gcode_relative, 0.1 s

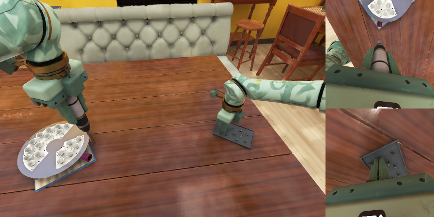R 536 -317 776, -4 -3 -100, 65 -76 0, 2. L 474 165 1010, -1 0 -100, 91 -41 -1, 32. Base. Head -8 46. Camera 175 -11 1304, 69 -10 -71, -14 -99 0

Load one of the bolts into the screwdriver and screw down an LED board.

T1 G91 G1 X0.0 Y-0.2 Z1.0 A0.0 B0.0 C0.0 S0.0
T2 G91 G1 X0.0 Y0.0 Z0.0 A0.0 B0.0 C0.0 S22.4
